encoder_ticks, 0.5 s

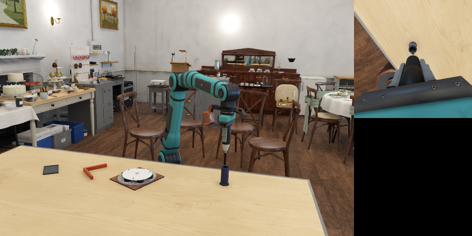R joints -14 10 84 0 86 144, 740 171 241, 0 0 -100, 77 -64 0, 38. Base. Camera 2099 -322 671, -96 17 -23, 18 98 2
1886,2159,3002,2045,3028,3689,38,0,0,2048

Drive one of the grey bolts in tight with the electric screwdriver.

1964,2102,3083,2045,3004,3612,28,0,0,2048
